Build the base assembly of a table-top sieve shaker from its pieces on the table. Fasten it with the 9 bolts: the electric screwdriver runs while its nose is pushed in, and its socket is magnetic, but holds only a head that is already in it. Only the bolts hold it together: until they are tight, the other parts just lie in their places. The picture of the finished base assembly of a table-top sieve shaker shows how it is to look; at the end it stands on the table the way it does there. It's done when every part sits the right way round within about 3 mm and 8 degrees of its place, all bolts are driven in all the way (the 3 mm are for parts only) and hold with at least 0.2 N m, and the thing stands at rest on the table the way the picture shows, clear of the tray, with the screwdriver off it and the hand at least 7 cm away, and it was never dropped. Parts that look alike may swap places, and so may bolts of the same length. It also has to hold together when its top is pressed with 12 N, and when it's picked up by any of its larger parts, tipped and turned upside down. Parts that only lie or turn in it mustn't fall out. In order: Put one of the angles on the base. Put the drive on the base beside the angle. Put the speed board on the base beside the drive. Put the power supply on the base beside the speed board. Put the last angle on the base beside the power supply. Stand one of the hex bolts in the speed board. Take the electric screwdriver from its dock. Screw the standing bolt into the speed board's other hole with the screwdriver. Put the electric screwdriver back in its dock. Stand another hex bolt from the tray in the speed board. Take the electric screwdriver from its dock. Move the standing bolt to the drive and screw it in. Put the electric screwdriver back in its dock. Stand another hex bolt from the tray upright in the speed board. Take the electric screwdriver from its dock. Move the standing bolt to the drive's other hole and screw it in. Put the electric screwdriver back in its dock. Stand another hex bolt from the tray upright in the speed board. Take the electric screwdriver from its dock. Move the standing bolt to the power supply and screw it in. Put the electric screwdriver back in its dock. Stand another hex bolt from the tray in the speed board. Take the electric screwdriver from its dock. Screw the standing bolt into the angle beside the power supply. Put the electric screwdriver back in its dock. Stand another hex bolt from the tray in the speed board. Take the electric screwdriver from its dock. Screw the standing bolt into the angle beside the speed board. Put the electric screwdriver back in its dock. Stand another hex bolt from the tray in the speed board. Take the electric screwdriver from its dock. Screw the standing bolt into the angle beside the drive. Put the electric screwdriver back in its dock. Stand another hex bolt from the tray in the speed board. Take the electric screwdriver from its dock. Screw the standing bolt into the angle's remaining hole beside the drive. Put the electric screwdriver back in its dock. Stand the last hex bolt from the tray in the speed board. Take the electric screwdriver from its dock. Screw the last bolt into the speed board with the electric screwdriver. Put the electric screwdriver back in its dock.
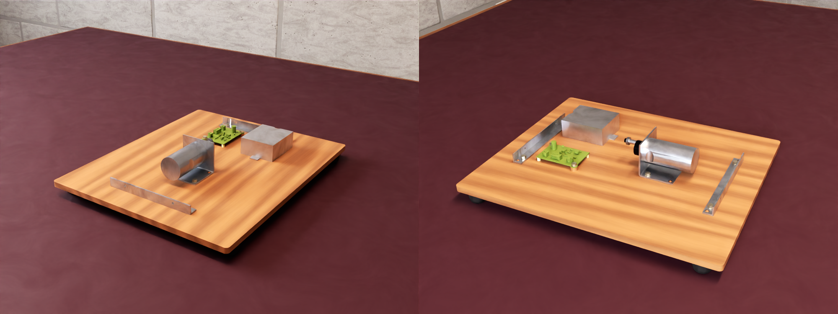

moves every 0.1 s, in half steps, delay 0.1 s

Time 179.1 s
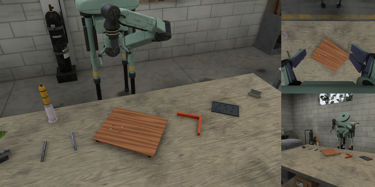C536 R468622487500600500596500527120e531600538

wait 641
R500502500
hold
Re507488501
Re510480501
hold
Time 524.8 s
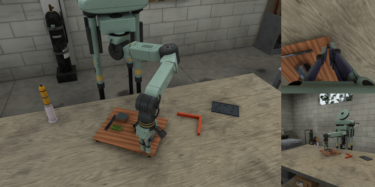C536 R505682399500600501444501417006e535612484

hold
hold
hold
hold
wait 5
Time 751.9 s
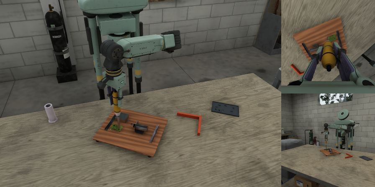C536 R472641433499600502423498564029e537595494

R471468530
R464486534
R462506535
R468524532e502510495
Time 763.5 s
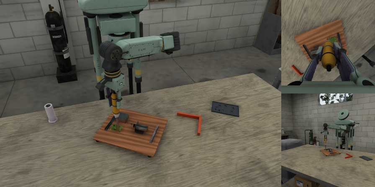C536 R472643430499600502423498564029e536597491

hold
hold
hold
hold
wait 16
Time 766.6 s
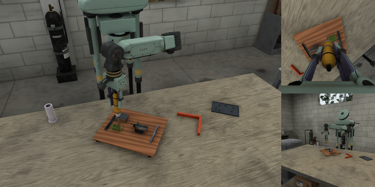C536 R473644433499600502423498564029e538598493

R502500499
hold
R500500500
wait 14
R502498499503500501500
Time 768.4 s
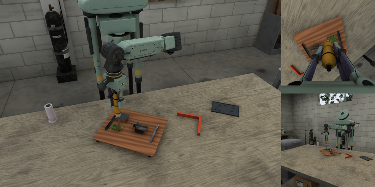C536 R473645433499600502423498564029e538598493

R501496497
R501498497
hold
hold
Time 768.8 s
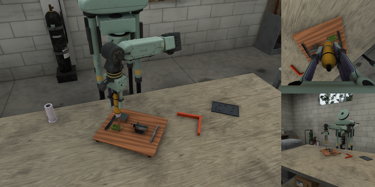C536 R473645432499600503423497564029e537599493

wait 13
R498496501
hold
hold
R501498502
hold
hold
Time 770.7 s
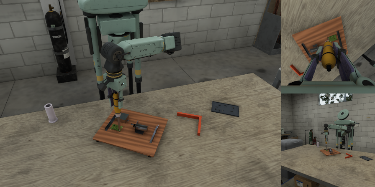C536 R473644432499600503423497564029e538598493

hold
hold
hold
hold
hold
hold
hold
hold
hold
hold
hold
hold
hold
R499498498
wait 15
R500500500
R500502500
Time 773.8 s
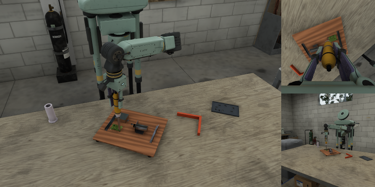C536 R473645432499600503423497564029e537598493

R500504500
R498504501
R498504501
hold
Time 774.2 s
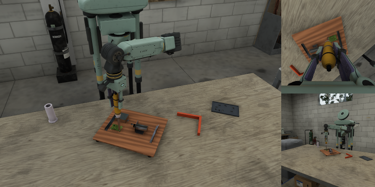C536 R473646432499600503423497564029e537599493

R500500500
hold
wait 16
R500500500
hold
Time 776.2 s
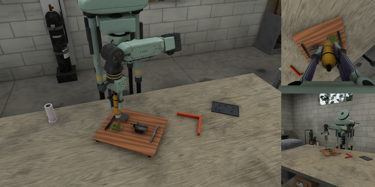C536 R473646432499600503423497564029e538599493

hold
hold
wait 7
R501494502
R501488502
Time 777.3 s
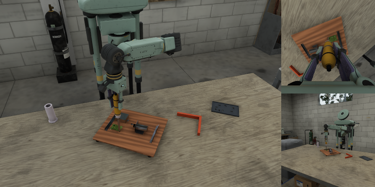C536 R473646432499600503423497564029e538599493

R498482501
R497476502
R496466505
R489460513
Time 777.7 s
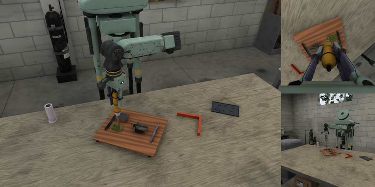C536 R472641433499600503423497564029e537597493

R477462524
R468474532499500498500
R463494537
R464514539
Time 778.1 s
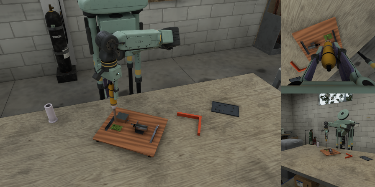C536 R466636439500600502423498564029e535592494

R473526529
R483530519
R490526510
R496516505
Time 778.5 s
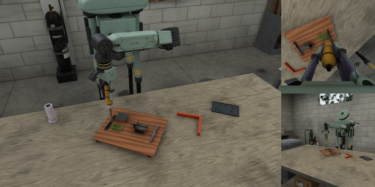C536 R462643444499600502423498564029e536594494

R498506501498500501500
hold
hold
hold
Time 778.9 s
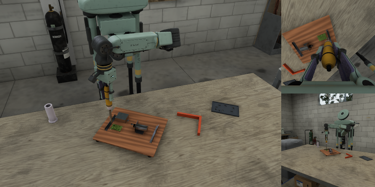C536 R462643444499600502423498564029e536594494

hold
hold
hold
hold
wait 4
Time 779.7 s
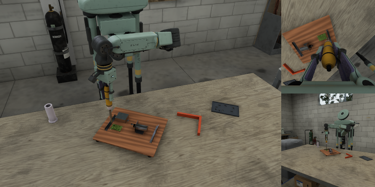C536 R462643444499600502423498564029e536594494

hold
hold
hold
hold
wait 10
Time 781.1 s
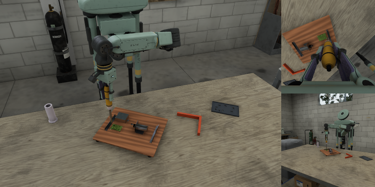C536 R462643444499600502423498564029e536594494

hold
hold
hold
hold
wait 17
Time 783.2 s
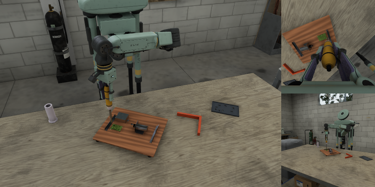C536 R462643444499600502423498564029e536594494

hold
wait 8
R500496500
R501494502
R500486500
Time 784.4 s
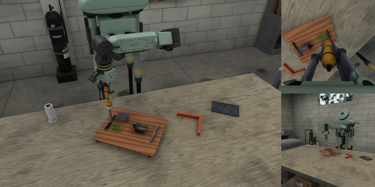C536 R462642445499600502423498564029e536594494

R502478496
R508470486
R516464472
R527472462
